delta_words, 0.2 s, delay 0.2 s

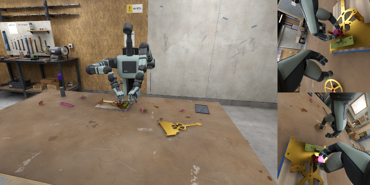R -144 478 1108, 0 100 3, 60 3 -80, 16, tips 12 24 104, 20 52 106, 5 54 105, -9 37 47. L -38 463 1060, 21 95 -23, 78 -2 63, 28, tips 13 -19 104, 20 -59 106, 5 -60 105, -8 -34 55. Base. Camera 526, 0 34 94, 100 0 0

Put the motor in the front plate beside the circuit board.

R down 2 tipaway 0 close 15t501514496i499492497m500495498r500500500 L right 0 tipaway 0 open 1t500500500i500501500m500500500r500500500 B500500500
